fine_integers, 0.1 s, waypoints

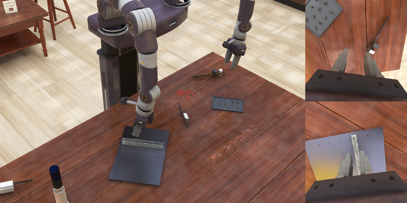R 354 -314 96, -23 -12 -97, -63 78 6, 23. L 317 329 129, -10 -11 -99, -96 27 7, 45. Base. Camera 1261 -1045 1218, -57 52 -64, 67 75 1
35389,-31373,9587,9745,-27157,463,2267,31673,32855,12889,18138,-23807,356,4513,0,0,0

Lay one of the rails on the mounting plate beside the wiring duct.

35397,-31339,9580,9725,-27143,547,2267,29737,34252,11227,16881,-24394,677,4513,17,81,0
